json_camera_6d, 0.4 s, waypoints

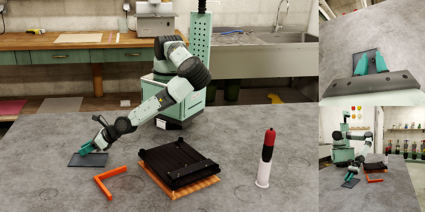R -311 180 1264, -82 48 32, 11 -40 91, 25. Camera 712, 0 -92 -40
{"arm": {"position": [-0.311, 0.180, 1.264], "rotation": [-0.566, -0.778, -0.275, 0.114, -0.404, 0.908], "gripper": 0.025}}

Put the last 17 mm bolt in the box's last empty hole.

{"arm": {"position": [-0.309, 0.195, 1.269], "rotation": [-0.566, -0.775, -0.282, 0.100, -0.404, 0.909], "gripper": 0.014}}
